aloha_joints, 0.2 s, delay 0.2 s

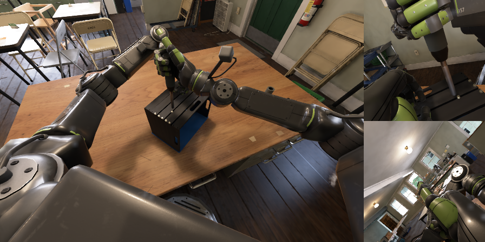R joints 79 13 -86 103 134 10 31, 378 236 414, -47 88 9, 88 45 16, 0, tips 64 95 80, 22 34 63, 6 32 58, -12 29 54, -28 42 70. L joints 70 33 -54 62 120 -108 -66, 471 174 233, -36 -17 -92, 26 93 -27, 3, tips 18 -34 106, 18 -60 108, 6 -44 74, -10 -40 66, -21 -39 60. Torso joints 408. Base. Camera 93 27 607, 56 20 -81, 35 -94 0
[1.228, 0.579, -0.940, 1.077, 2.099, -1.879, -1.150, 0.03, 0.018, -0.034, 0.106, 0.018, -0.060, 0.108, 0.006, -0.044, 0.074, -0.010, -0.040, 0.066, -0.021, -0.039, 0.060, 1.384, 0.234, -1.493, 1.797, 2.335, 0.171, 0.542, 0.00, 0.064, 0.095, 0.080, 0.022, 0.034, 0.063, 0.006, 0.032, 0.058, -0.012, 0.029, 0.054, -0.028, 0.042, 0.070, 0.408, 0.000, 0.000, 0.000]

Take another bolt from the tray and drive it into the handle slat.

[1.228, 0.579, -0.940, 1.077, 2.099, -1.879, -1.150, 0.02, 0.018, -0.034, 0.106, 0.018, -0.060, 0.108, 0.006, -0.043, 0.074, -0.010, -0.041, 0.066, -0.021, -0.039, 0.060, 1.362, 0.242, -1.486, 1.825, 2.315, 0.186, 0.531, 0.00, 0.064, 0.095, 0.080, 0.022, 0.036, 0.062, 0.005, 0.035, 0.056, -0.012, 0.032, 0.050, -0.028, 0.042, 0.069, 0.408, 0.000, 0.000, 0.000]
